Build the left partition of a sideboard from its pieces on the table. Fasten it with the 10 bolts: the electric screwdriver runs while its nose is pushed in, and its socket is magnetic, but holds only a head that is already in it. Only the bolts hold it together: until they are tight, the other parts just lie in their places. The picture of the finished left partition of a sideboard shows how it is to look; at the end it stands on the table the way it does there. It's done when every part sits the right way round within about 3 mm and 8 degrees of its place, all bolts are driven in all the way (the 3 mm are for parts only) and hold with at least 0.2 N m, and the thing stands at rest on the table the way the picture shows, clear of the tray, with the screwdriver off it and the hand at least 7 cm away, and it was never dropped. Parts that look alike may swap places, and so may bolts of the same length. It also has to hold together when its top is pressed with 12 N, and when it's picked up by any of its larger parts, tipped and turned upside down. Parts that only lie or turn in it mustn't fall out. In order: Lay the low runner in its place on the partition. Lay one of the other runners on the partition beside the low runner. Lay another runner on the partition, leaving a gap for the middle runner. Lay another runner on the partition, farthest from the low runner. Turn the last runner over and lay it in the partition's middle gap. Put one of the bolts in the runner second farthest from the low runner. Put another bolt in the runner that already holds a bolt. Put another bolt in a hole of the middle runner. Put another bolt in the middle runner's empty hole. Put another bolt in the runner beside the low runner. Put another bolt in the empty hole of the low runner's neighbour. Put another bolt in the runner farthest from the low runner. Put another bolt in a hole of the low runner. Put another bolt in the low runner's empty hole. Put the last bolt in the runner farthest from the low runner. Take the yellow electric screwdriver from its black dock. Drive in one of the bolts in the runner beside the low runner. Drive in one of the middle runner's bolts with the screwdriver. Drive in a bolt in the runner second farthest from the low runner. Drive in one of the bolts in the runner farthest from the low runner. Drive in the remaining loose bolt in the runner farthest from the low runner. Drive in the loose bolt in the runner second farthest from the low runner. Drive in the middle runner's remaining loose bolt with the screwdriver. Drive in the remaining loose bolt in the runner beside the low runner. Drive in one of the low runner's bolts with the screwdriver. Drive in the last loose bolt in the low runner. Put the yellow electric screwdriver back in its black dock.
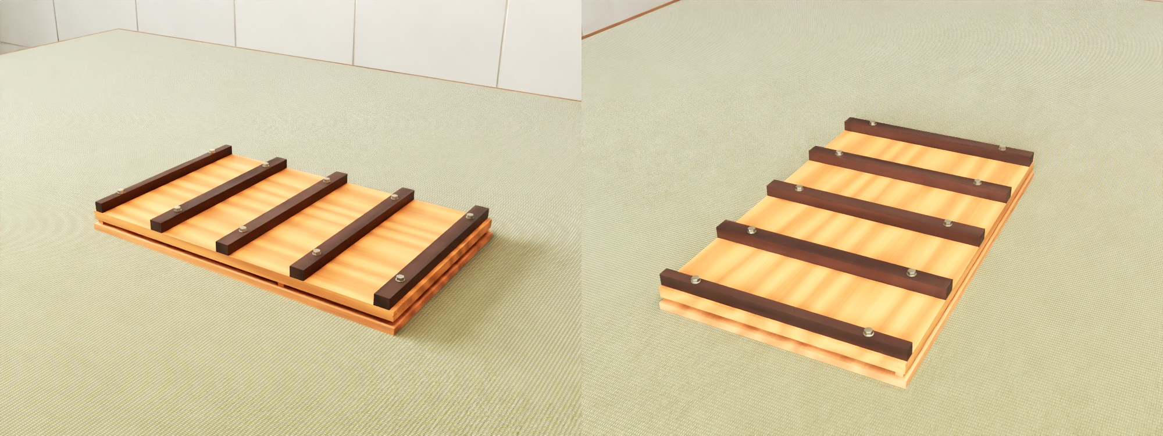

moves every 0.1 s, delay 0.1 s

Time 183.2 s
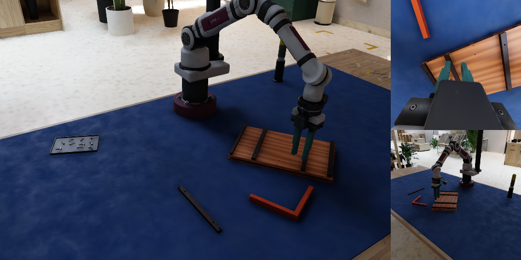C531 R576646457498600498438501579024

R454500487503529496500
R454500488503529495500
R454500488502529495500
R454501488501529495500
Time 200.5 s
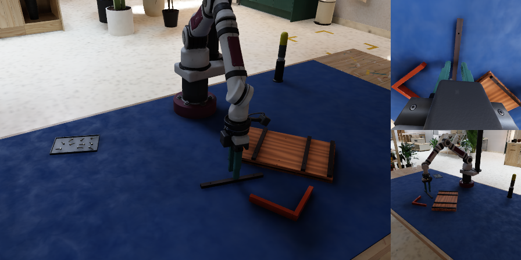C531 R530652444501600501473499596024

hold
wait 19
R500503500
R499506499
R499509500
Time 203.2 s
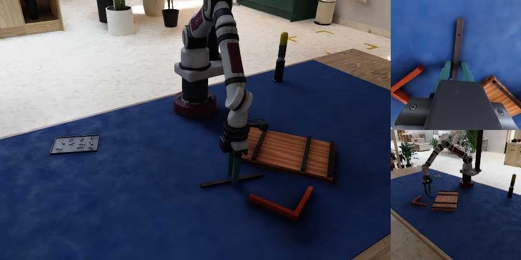C531 R529657444500600500473500596024

R500503500
hold
hold
R500500500500500500476
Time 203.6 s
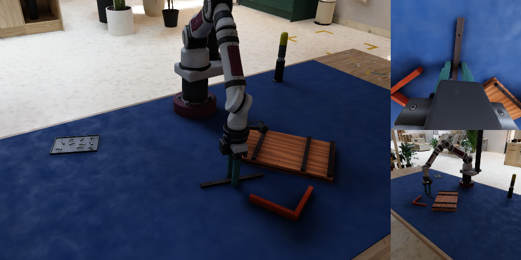C531 R529659444500600500473500596024

hold
hold
hold
hold
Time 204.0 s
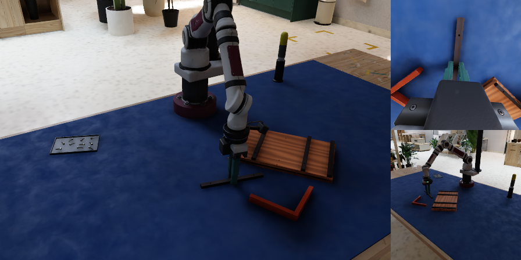C531 R529659444500600500473500596012

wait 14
R500499500
R500495500
R501490500
R505483504500497500500
R511475509500491500500
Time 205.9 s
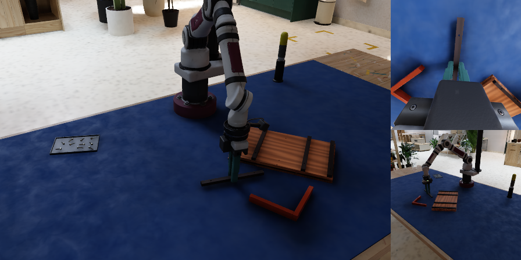C531 R530656444500600500473500596012

R520476516501486500500
R529484524501482500500
R534492528501480500500
R536496529501478500500
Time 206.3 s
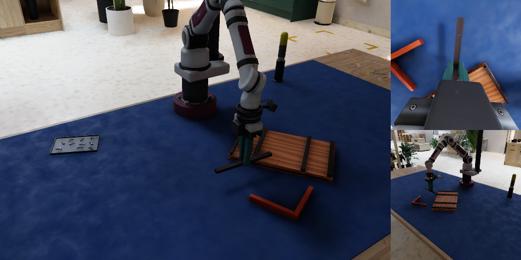C531 R539647452500600499452501588012

R536498529501477500500
R536498529501477500500
R536498529501477500500
R536497529501477499500
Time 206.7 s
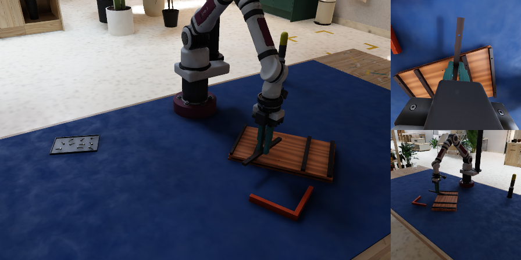C531 R555646464499600499426500567012

R536499528501480499500
R534503528501482499500
R526510522501486499500
R516517513501491499500
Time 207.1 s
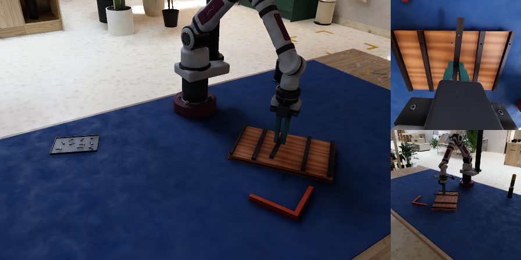C531 R569646476499600499410500543012

R508516506
R503510502500498500500
R501505500
R500502500
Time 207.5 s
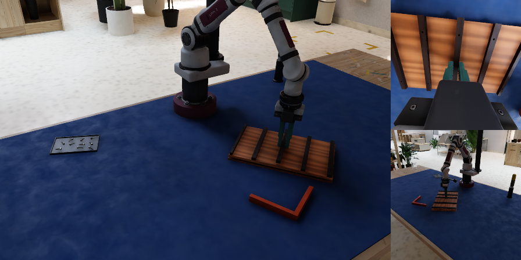C531 R572652478500600500407500537012

hold
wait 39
R500502501
R500504501
R500504501
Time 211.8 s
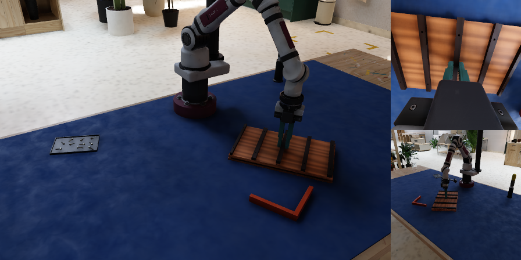C531 R572652479500600500407500537012

R500502500
R500502500
R500502500
R500502500
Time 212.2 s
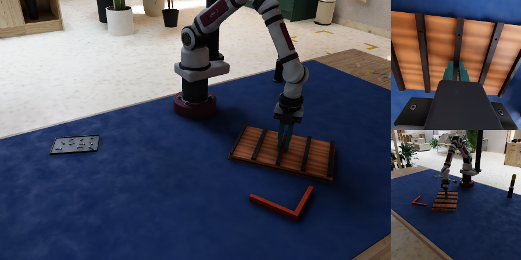C531 R572654479500600500407500537012

hold
R500502500
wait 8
R500501500500500500514
R500500500500500500511
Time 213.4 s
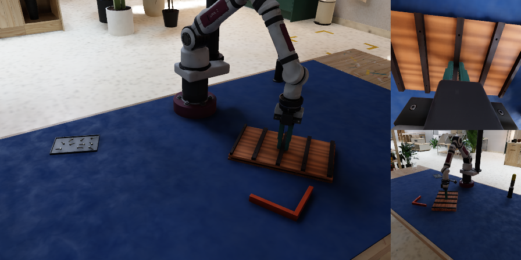C531 R572654479500600500407500537012

hold
hold
hold
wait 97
R500498500
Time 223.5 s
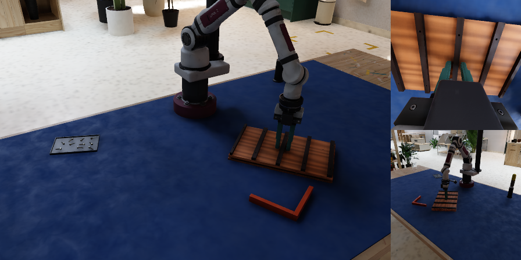C531 R572654479500600500407500537023

R499492500500501500500
R492487498499503500500
R478485495499507500500
R466486492499512501500
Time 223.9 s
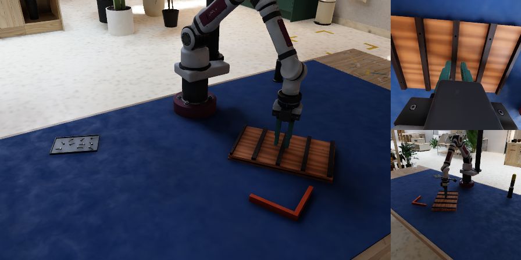C531 R570650478500600499409500541023

R457492490498516502500
R452498489498519502500
R451500489498520503500
R451500489497522503487
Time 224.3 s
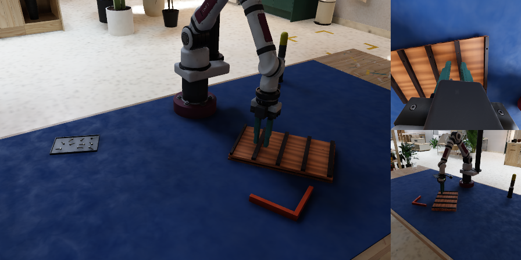C531 R551647474499600497421501562023

R450500489497523504500
R450500489498524504500
R450499489498524504500
R451499489498525505500
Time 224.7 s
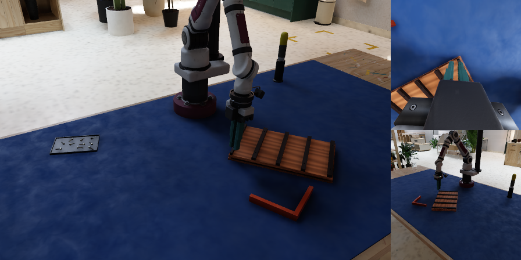C531 R529647469494600496447500585009

R451500491499526505500
R450500493499527505500
R450500495499527506500
R451500498499527506500
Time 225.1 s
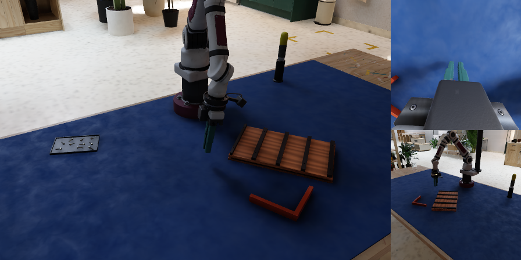C531 R508647466487599498484500599009

R451500501499527506500
R451500503500527505500
R451500506501528505500
R451500508501528506500
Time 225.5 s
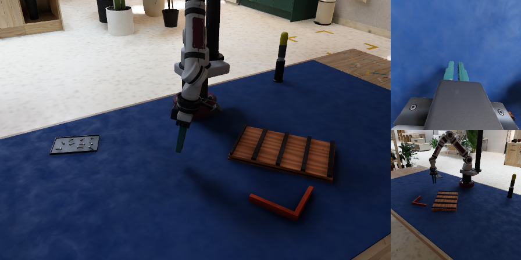C531 R487647467482598505524500597009

R452500510502527506500
R452500511502527505500
R452500512502527504500
R453500514503526504500
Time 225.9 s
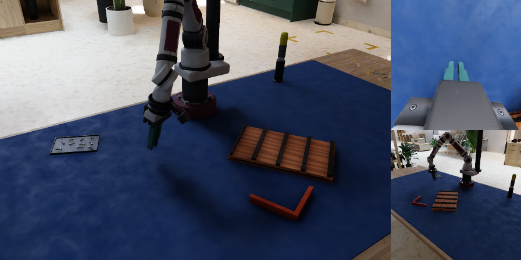C531 R467647471480597516561499579009

R453500515503525504500
R454500516503525504500
R454500517503524504500
R454500518504523503500
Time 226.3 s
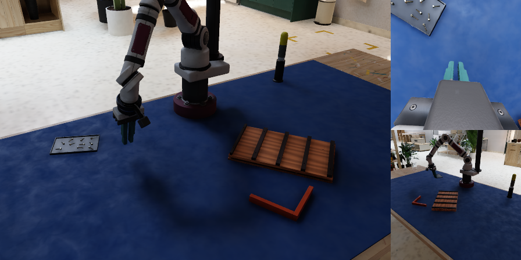C531 R447647478485595527586499551009

R454501518504522502500
R454501518503521502500
R454500518503520503500
R455500517503519502500
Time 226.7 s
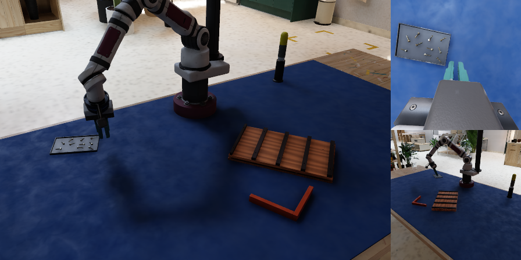C531 R427647486494593535598499520009

R456501517503517501500
R460501515503514501500
R468501512502511502500
R477501509501507502500
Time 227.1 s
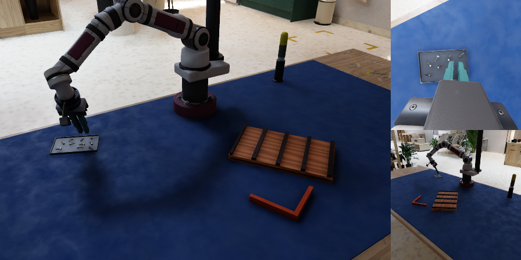C531 R410647492503592539600499496009

R486500505501504501500
R493500502
R497500501
hold
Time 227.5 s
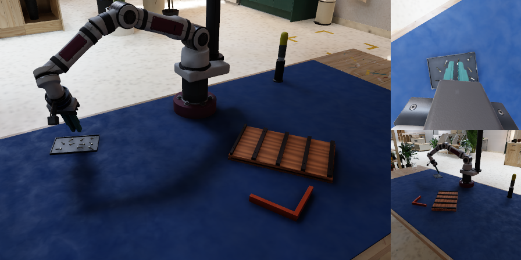C531 R405647494504592540600500490009

hold
hold
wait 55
R501500501
R503501502
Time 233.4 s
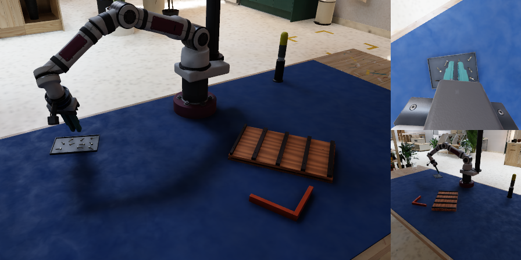C531 R405647494504592540600500490009

R505504503501504500500
R505507503503509500500
R504508502505510499500
R502507501504509499500
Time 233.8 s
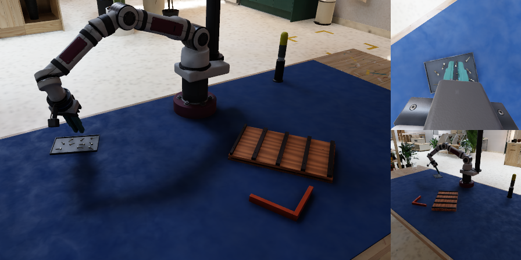C531 R407649495507590542598501482009

R501505500503507500500
R500504500502504500500
hold
hold
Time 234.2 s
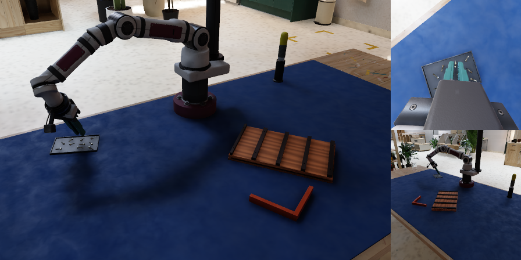C531 R407651495512588545596501474009

hold
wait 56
R500502500500501500500
R499504500
R499507500
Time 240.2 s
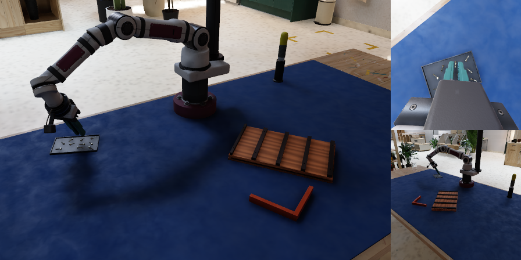C531 R407651495512588545596501473009

R500511500
R501512500
R500509500
R499506500
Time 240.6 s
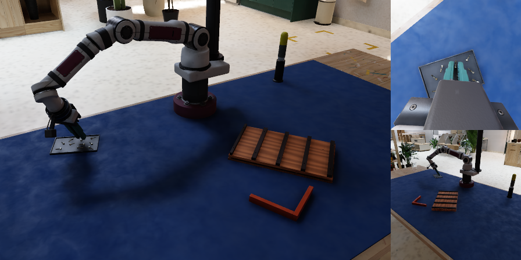C531 R407656495512588545596501473009

R500503500
R500502500
hold
hold
R500501500500500500491
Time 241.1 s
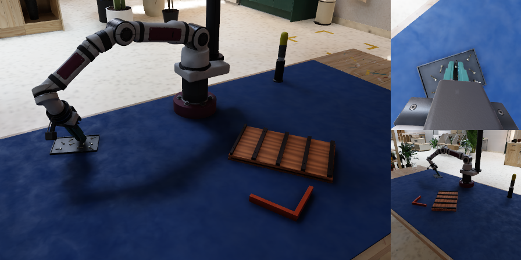C531 R407657495512588545596501473009

hold
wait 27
R500500500
R500495500
R501488500499499500500
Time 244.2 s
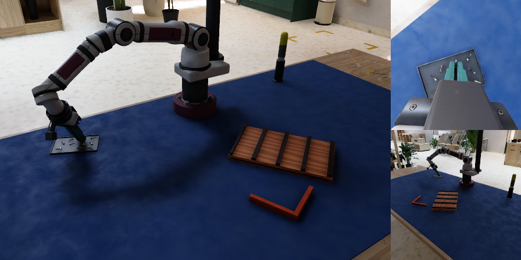C531 R407657495512588545596501473006

R506478497497495500500
R513472493496492500500
R525478487495490501500
R536489481494489500500
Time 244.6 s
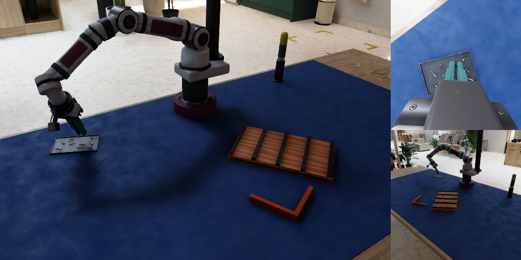C531 R410649494508590542598501480006

R541495479493487500500
R543498478492486499500
R544499477491485498500
R545499477491485498500
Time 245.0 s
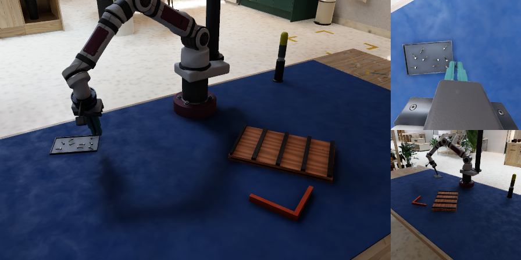C531 R426646486499594534600501499006

R546499479490484497500
R547499481490483497500
R547498482490482496500
R548498483490482495500
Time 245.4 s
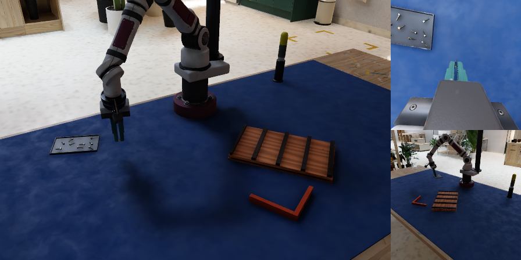C531 R446645477495598520597501523006

R549498484490481494500
R549498486490480493500
R549499487490480492500
R548499488491480492500
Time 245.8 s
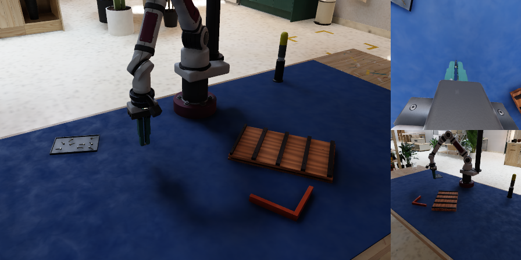C531 R467644470498600504587500550006

R547499489491480491500
R547499491492480490500
R547499493493480490500
R546499495493480490500
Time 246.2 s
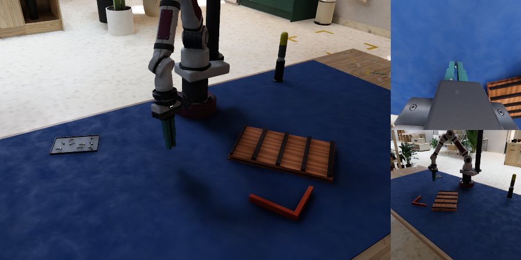C531 R487644466510599492568499573006

R545499498494480489500
R546499501495481488500
R547499504496481488500
R547499505496480488500
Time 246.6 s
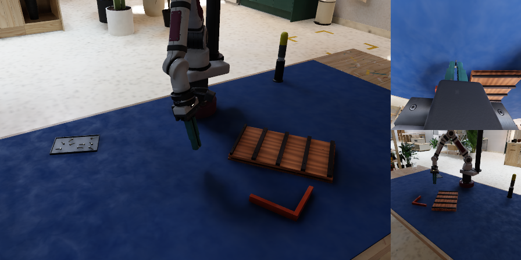C531 R506644465526596489544498590006

R548500506497479488500
R549500507498479487500
R550499507498479486500
R549498508499479487500
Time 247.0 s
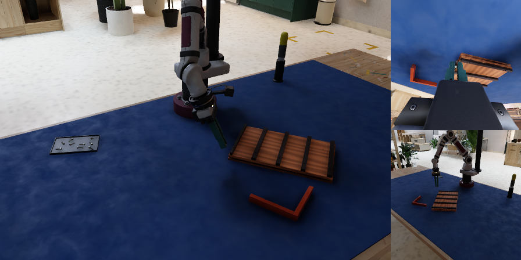C531 R527644468544590496515497599006

R550498509500480487500
R550499509501480487500
R550499510502481488500
R550499512503481488500
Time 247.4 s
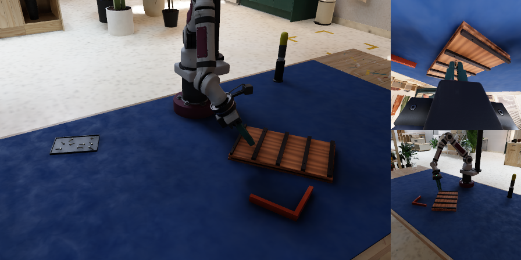C531 R548644472558581511484498599006

R550499514504482489500
R549499515504483490500
R548499517504484490500
R547499517504485490500
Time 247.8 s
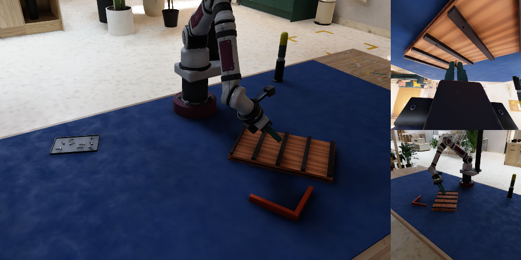C531 R570643478563571532458497591006

R546499517504487492500
R544501517504489493500
R534506514503491494500
R523510509502494496500
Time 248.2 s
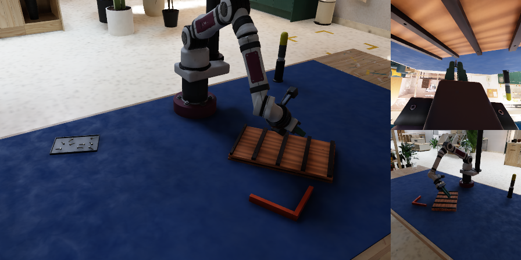C531 R589643485562562549440497580006

R512509504501497498500
R504507501501499499500
R501504500
hold
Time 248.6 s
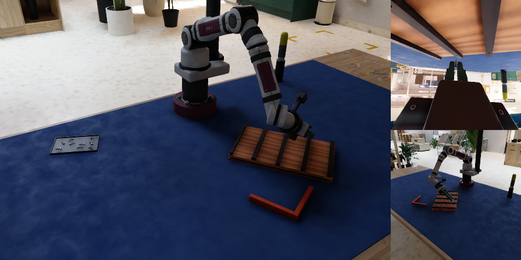C531 R595647488561558554435497576006

hold
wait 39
R499501500
R498503500
R499504500
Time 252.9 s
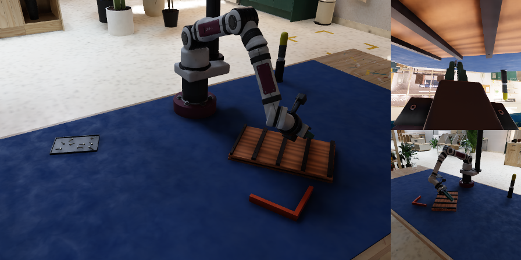C531 R595648488561558554435497576006

R500503500
R500502501
R500502501
R500502501
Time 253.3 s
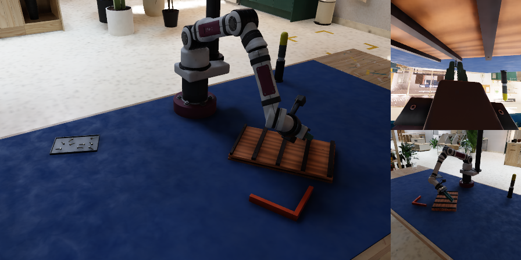C531 R595649488561558554435497576006

R501502500
R501502500
R500502500
R500503500499500499500
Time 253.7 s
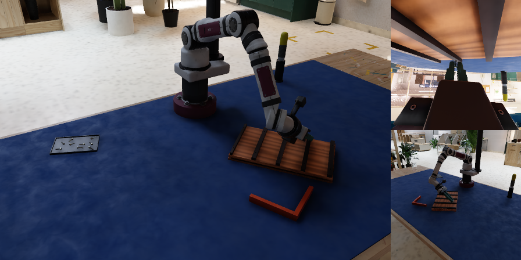C531 R595650488561558554435497576006

hold
R500501499500500500500
hold
R500500500
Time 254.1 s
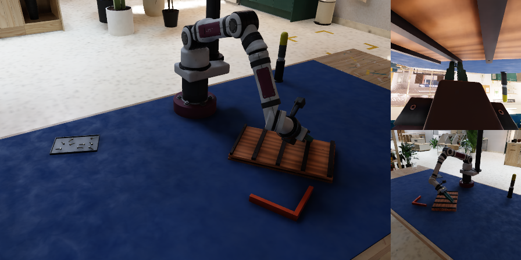C531 R595651488561558554435498576006

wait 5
R500500500500500500515
R500500500500500500504
hold
hold
hold
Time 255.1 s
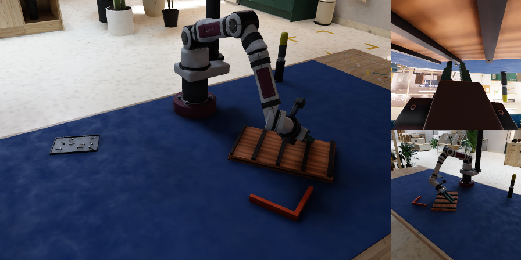C531 R595650488561558554435498576020

hold
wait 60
R499499500
R497495499
R492490496500501501500
